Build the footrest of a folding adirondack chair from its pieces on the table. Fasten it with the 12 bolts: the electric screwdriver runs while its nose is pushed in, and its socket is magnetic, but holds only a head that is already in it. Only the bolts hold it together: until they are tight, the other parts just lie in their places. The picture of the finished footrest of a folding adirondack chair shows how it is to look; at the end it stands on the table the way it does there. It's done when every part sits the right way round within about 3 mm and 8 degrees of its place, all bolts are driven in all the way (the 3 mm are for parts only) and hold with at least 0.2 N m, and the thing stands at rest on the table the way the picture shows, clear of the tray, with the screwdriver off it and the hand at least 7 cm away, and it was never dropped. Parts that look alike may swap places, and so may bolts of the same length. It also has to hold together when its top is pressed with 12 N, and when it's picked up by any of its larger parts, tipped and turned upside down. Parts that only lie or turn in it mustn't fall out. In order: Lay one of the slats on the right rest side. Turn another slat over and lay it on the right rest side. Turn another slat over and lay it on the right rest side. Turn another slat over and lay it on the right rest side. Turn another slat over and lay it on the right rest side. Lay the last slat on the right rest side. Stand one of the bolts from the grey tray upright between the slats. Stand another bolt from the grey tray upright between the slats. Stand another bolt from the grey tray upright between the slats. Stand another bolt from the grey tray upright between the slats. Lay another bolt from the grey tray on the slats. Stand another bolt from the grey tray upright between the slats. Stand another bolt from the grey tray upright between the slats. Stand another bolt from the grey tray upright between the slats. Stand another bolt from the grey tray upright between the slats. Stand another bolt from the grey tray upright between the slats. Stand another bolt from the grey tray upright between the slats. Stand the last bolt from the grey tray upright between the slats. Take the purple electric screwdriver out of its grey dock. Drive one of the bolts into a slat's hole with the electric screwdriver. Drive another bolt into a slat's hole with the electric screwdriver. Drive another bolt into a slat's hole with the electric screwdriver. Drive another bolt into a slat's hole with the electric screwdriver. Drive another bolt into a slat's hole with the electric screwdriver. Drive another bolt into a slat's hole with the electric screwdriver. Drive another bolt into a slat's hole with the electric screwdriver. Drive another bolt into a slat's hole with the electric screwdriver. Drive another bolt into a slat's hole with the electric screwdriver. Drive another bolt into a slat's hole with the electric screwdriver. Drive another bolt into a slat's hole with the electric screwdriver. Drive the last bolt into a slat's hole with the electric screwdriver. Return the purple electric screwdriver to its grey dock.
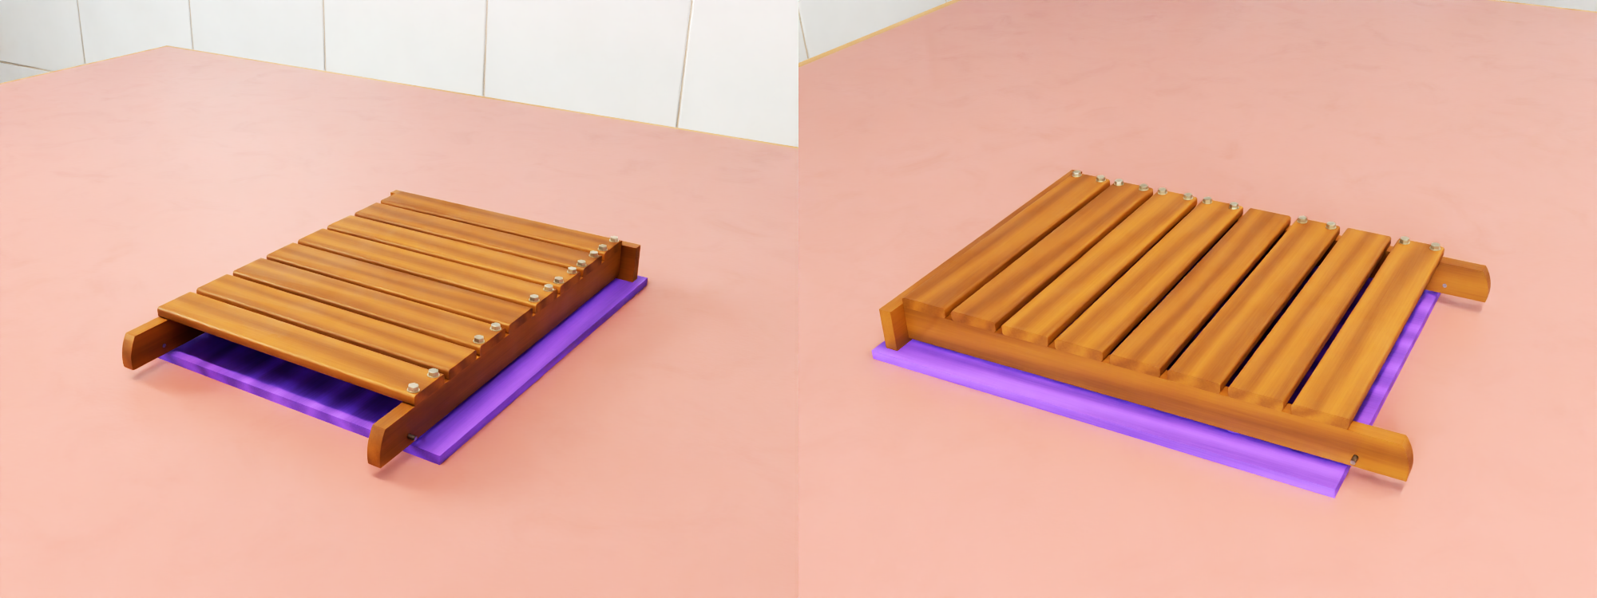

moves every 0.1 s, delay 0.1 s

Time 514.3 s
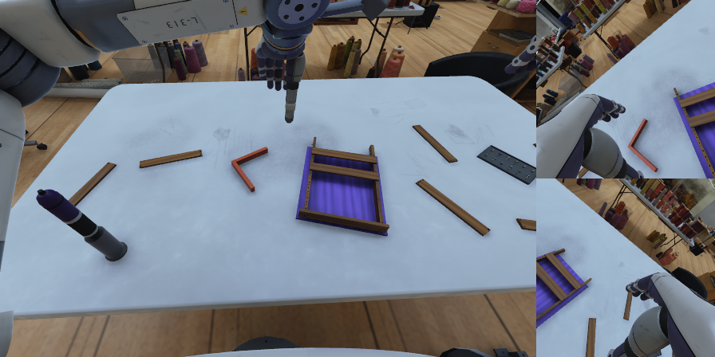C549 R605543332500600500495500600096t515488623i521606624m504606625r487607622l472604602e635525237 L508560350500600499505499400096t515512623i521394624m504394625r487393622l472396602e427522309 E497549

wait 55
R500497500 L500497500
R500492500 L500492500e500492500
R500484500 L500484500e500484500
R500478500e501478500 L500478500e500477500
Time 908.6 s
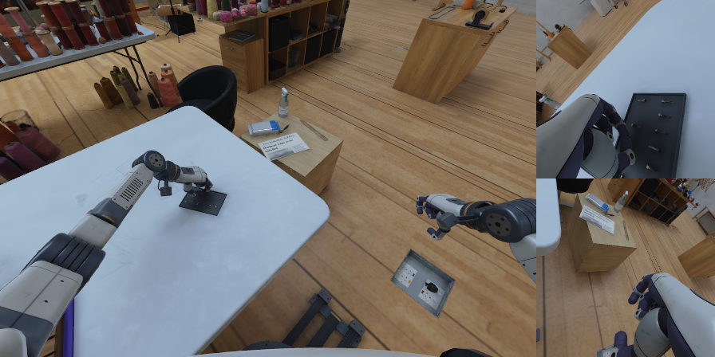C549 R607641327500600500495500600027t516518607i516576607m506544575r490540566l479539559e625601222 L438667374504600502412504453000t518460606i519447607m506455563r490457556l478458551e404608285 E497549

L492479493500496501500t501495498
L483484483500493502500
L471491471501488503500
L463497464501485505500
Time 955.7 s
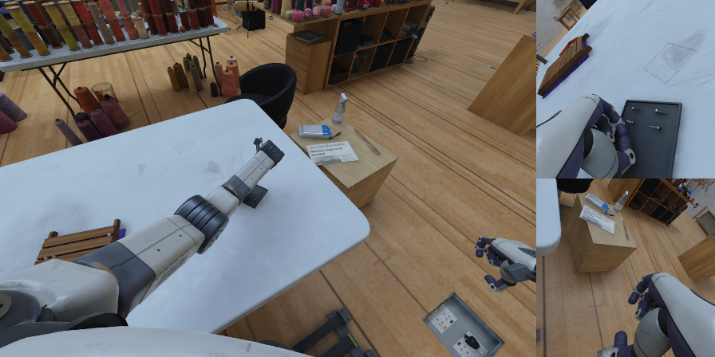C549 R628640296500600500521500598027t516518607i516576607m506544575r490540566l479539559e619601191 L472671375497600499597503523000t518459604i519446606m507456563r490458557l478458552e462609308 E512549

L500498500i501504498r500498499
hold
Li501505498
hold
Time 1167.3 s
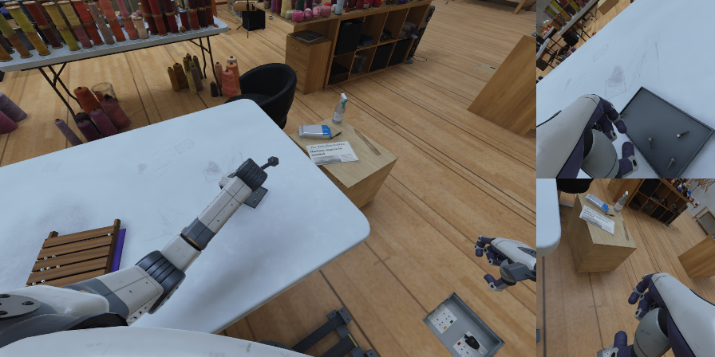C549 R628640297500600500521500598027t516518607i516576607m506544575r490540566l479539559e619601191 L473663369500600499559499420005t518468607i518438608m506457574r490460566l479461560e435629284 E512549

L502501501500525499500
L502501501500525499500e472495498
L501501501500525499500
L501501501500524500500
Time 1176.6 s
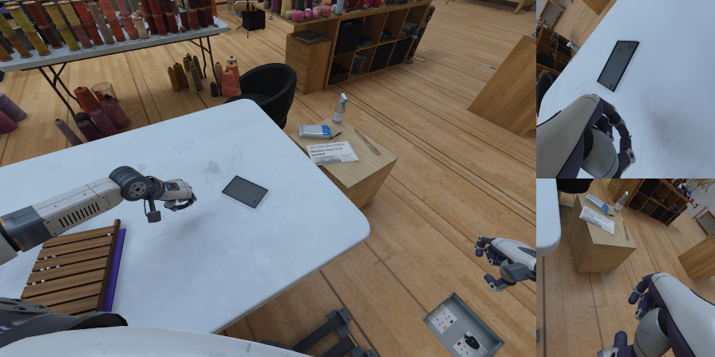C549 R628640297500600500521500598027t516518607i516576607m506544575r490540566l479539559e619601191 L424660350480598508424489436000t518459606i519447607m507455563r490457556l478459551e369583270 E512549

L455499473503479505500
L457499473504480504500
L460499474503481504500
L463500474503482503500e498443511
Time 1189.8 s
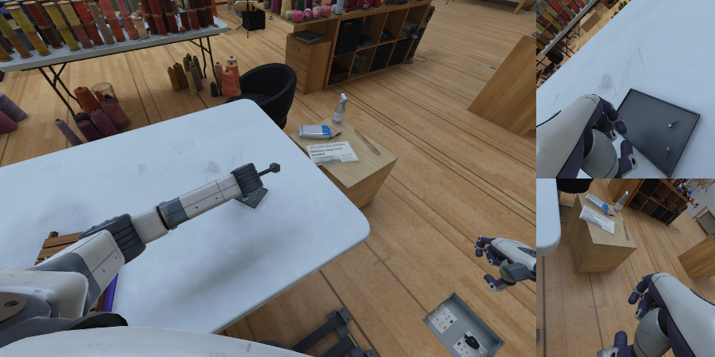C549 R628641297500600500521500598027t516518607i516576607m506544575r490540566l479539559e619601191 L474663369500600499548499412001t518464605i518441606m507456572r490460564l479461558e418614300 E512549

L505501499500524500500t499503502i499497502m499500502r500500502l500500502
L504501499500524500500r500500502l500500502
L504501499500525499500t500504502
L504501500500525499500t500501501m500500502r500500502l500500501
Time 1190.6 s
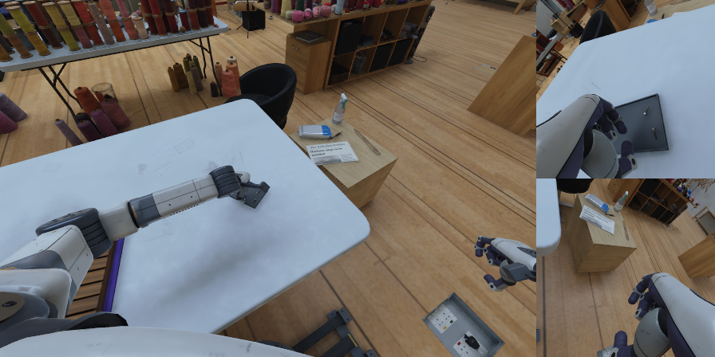C549 R628641297500600500521500598027t516518607i516576607m506544575r490540566l479539559e619601191 L478664368500600500482500402003t517466607i518439608m506456575r490460566l479461559e404606299 E512549

L503501499500524499500i500501500
L503501499500525499500
L504501500500524500500
L504501500500524499500
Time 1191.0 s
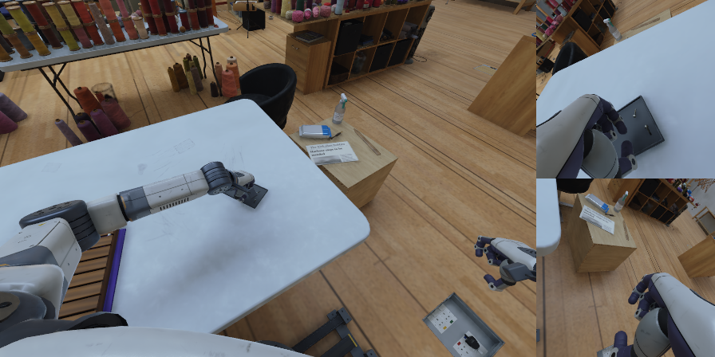C549 R628641297500600500521500598027t516518607i516576607m506544575r490540566l479539559e619601191 L479665368500600500450500413003t517466607i518440608m506456575r490460566l479461559e400601300 E512549

L504502500500525499500
L504503500500525499500
L505502500500525499500
L505502499500525499500
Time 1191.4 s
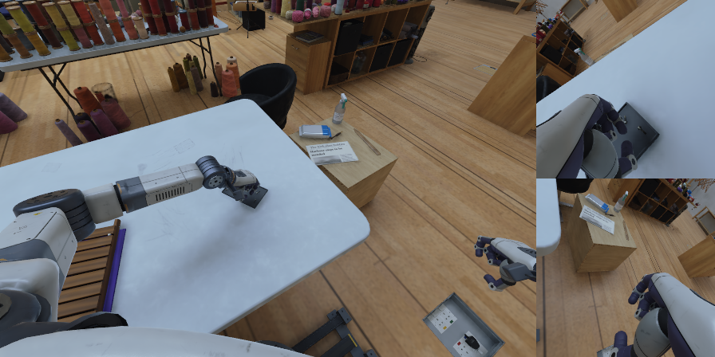C549 R628641297500600500521500598027t516518607i516576607m506544575r490540566l479539559e619601191 L482665368501600500422501438003t517466607i518440608m506456575r490460566l479461559e399595305 E512549

L504502499500525499500
L504502499500525499500
L504502499500525499500
L504502499500525500500
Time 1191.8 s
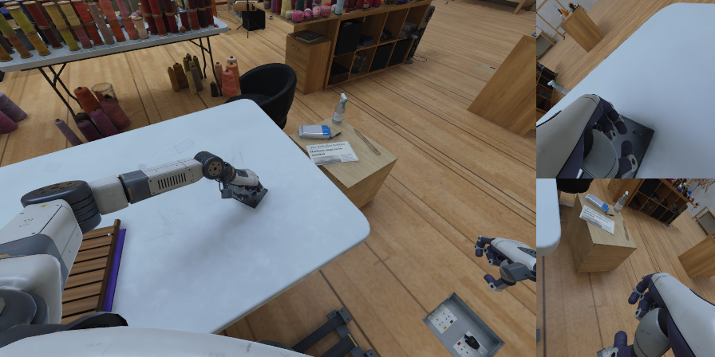C549 R628641297500600500521500598027t516518607i516576607m506544575r490540566l479539559e619601191 L483666367502600499406502467003t517466607i518440608m506456575r490460566l479461559e403594308 E512549

L505502499500525500500
L505502500500525499500
L504502500500525499500
L504501500501525499500e522500512
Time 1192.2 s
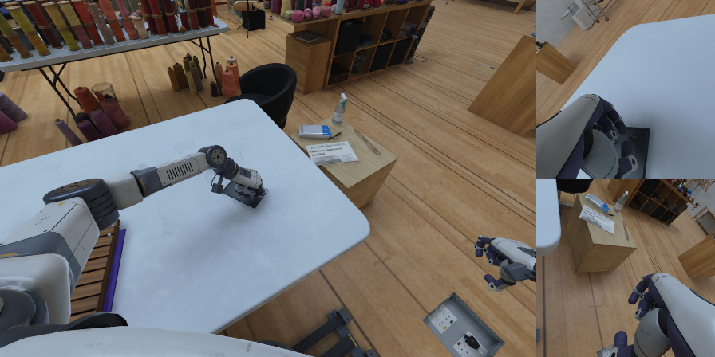C549 R628641297500600500521500598027t516518607i516576607m506544575r490540566l479539559e619601191 L485667367503600499400503500003t517466607i518440608m506456575r490460566l479461559e410596311 E512549

L504501500501525500500
L504502500500525500500
L504503500500523500500
L504502500500520499500
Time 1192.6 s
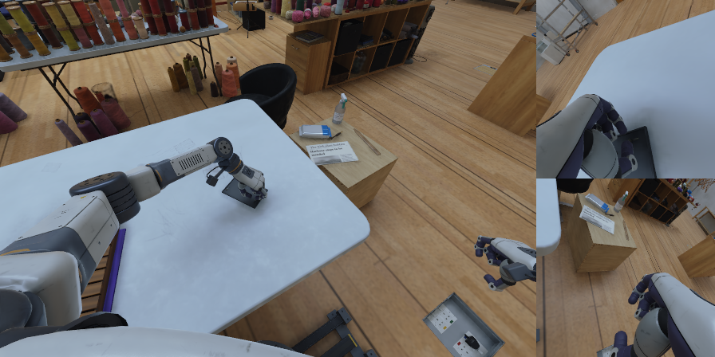C549 R628640297500600500521500598027t516518607i516576607m506544575r490540566l479539559e619601191 L486667367503600498405504530003t517466607i518440608m506456575r490460566l479461559e417596315 E512549

L503503500500514500500
L502505500500509500500
L500508499
L499509499500502500500
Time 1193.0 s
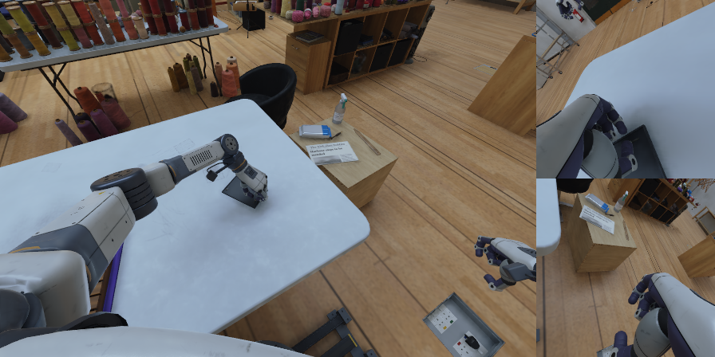C549 R628641297500600500521500598027t516518607i516576607m506544575r490540566l479539559e619601191 L488669367504600498412504546003t517466607i518440608m506456575r490460566l479461559e427596317 E512549

L499508500
L500506500t500497500i500503500
L499504501t500499499i500502499m500500499r500500499
L496503502t501496498i501504498m500500497r500500497l500500498
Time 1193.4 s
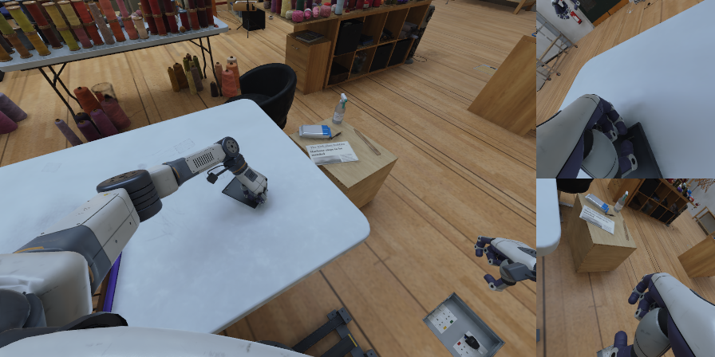C549 R628640297500600500521500598027t516518607i516576607m506544575r490540566l479539559e619601191 L487672367504600498412504547001t517465606i518441608m506456574r490460566l479461559e428597317 E512549

L494502504t501495497i501506497m500500497l501500497
L493502505m500500497r500500497
L494501504t500497499m500500497r500500497l501499497
L496501503t500498500l500500498
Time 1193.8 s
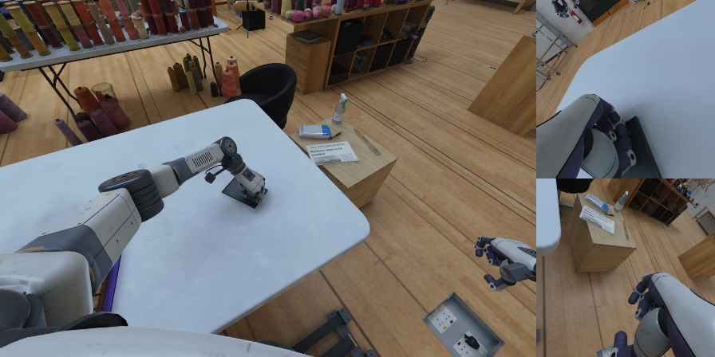C549 R628640297500600500521500598027t516518607i516576607m506544575r490540566l479539559e619601191 L485673368504600498412504547000t518460604i519447605m506457571r490460563l479461557e429597317 E512549

L497502501t500499500i500500501m500500499r500500499l500500499
L499503501t499503502i499497502m500500505r500500505l500501504
Li499496503r500499504
L500503500t500498502i500501503r500500504
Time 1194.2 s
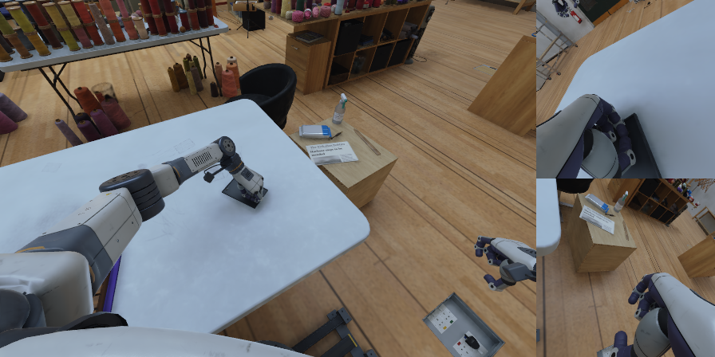C549 R628640297500600500521500598027t516518607i516576607m506544575r490540566l479539559e619601191 L484673369504600498412504547000t517462605i519446605m506457573r490460565l479461558e430597318 E512549

L500504500t500496501
hold
Lt500499499i499498501
Lt501497497i499500500m500500499r499499499l500499499
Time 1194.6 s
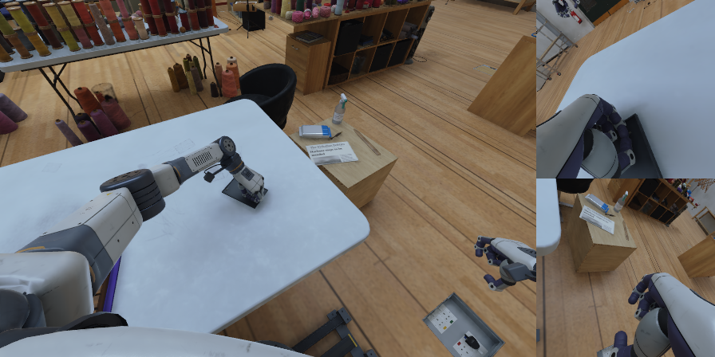C549 R628641297500600500521500598027t516518607i516576607m506544575r490540566l479539559e619601191 L484673369504600498412504547000t517460607i520448606m506457574r491460566l479461559e430597318 E512549

Lt501495496i500502499m500500497r500500497l500500498
Lt501494497r500500497l500500497
Li500503500m500500497r500500497l501500497
Lm500500497r500500497
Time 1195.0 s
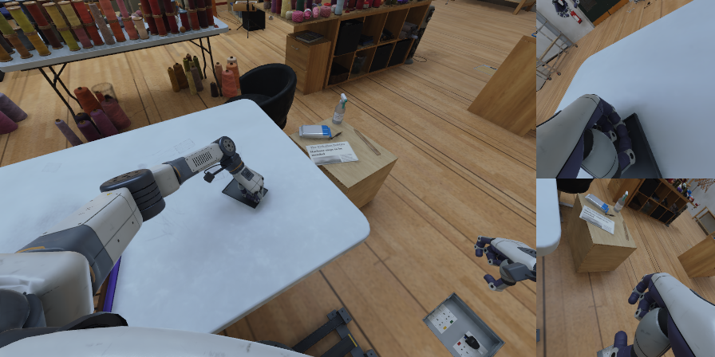C549 R628641297500600500521500598027t516518607i516576607m506544575r490540566l479539559e619601191 L484673369504600498412504547000t518459606i520448605m506456571r490460563l479461557e430597318 E512549

Lm500500497r500500497l501499498
Lm500500497r500500497l500500498
L500502500m500500497r500500497l500500498
L500499500m500500497l500500498
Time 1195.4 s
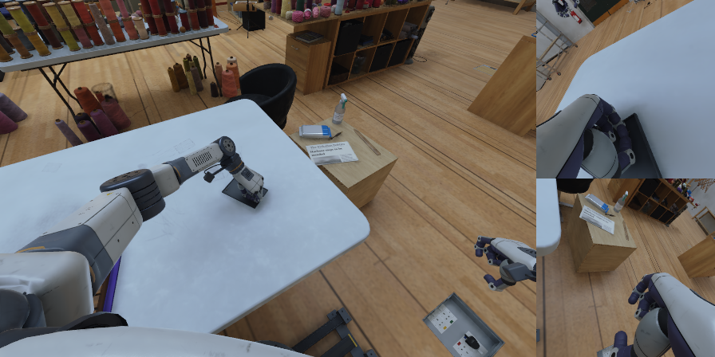C549 R628640297500600500521500598027t516518607i516576607m506544575r490540566l479539559e619601191 L484673369504600498412504547000t518459606i519448605m507456567r490460559l479461554e430597318 E512549

L500496500m500500497r500499498l500499498
L500493499m500500497
L500492499i501504498m500499498r500499498l500499499
L499494500r499499499l500499499
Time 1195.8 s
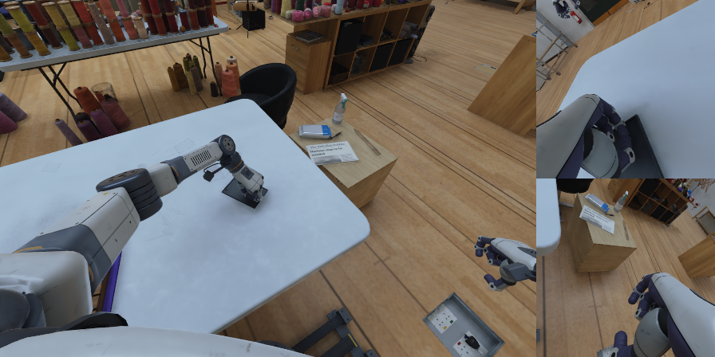C549 R628641297500600500521500598027t516518607i516576607m506544575r490540566l479539559e619601191 L484671369504600498412504547000t518458606i519448606m507456564r491459558l479460552e428597317 E512549

L500497500m500499499r499499499
Lt500495497r499499499l500499499
Lr500498499
hold
hold
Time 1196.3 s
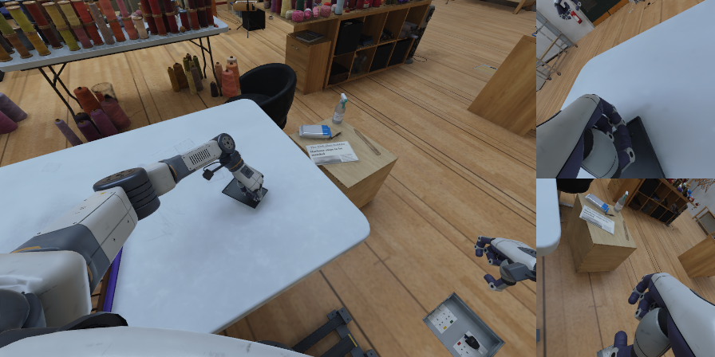C549 R628640297500600500521500598027t516518607i516576607m506544575r490540566l479539559e619601191 L484670369504600498412504547000t518458606i520448606m507455563r490457556l478458550e427596318 E512549

L500500500
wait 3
L500495500t500497498i500502499m500500501r500500501l500500501
L499489500500499500500t500500499i499500500m500501506r500503503l501502505
L498487500500494501500t499509502i498492501m500500508r500503506l501503506e483493499
L498492500500487501500t500510501i499490501m500501508r500501505l500501504
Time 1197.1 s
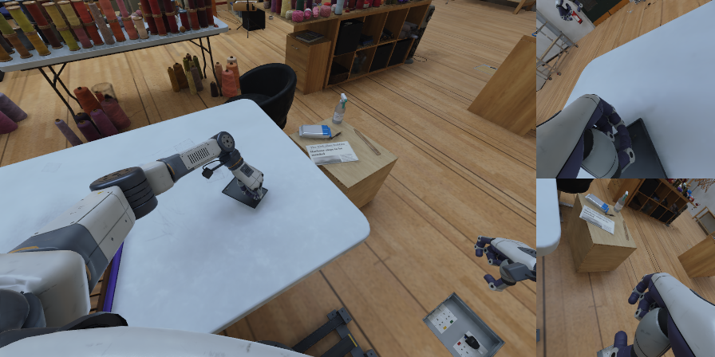C549 R628641297500600500521500598027t516518607i516576607m506544575r490540566l479539559e619601191 L484666369503600498410504544000t518460606i519446607m507456568r490460559l479460555e424595317 E512549

L498497499500481500500t500508501i499492501m500500503r500500504l500500502
L497499499500477500500m500500502l500500502
L496499499500476500500m500500502r500500502
L497499500500476500500r500500502l500500502
